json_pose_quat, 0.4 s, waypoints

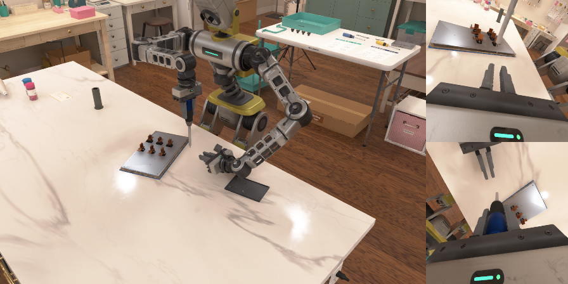R 372 112 993, 0 2 -100, 100 -5 0, 31. L 362 181 818, -6 -97 -23, -99 3 14, 14. Base. Camera 1246 1035 1683, -62 -56 -54, -67 74 0
{"right": {"position": [0.372, 0.112, 0.993], "rotation": [0.006, -0.726, -0.688, -0.009], "gripper": 0.031}, "left": {"position": [0.362, 0.181, 0.818], "rotation": [0.482, 0.577, -0.530, 0.391], "gripper": 0.014}, "base": [0.000, 0.000, 0.000]}

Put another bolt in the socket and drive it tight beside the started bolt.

{"right": {"position": [0.415, 0.024, 0.981], "rotation": [0.006, -0.726, -0.688, -0.007], "gripper": 0.000}, "left": {"position": [0.360, 0.225, 0.815], "rotation": [0.462, 0.768, -0.389, 0.212], "gripper": 0.008}}
